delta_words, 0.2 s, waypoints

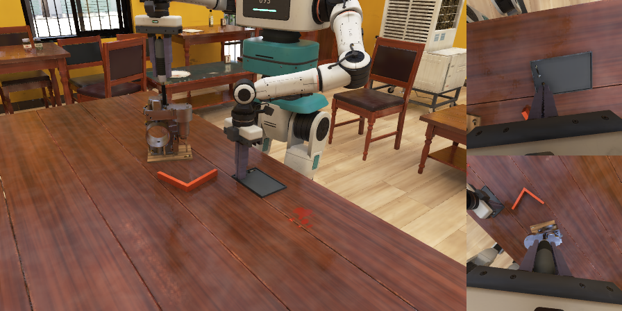R -219 263 1110, -1 100 -1, -98 0 21, 30. L 26 538 962, -3 100 -2, 58 0 -82, 2. Base. Camera 553, 0 44 90, 100 -1 0

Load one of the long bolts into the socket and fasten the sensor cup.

R down 5 away 1 tipaway 0 close 30 L left 1 up 9 tipaway 1 ccw 1 tipleft 1 close 2 B500500500
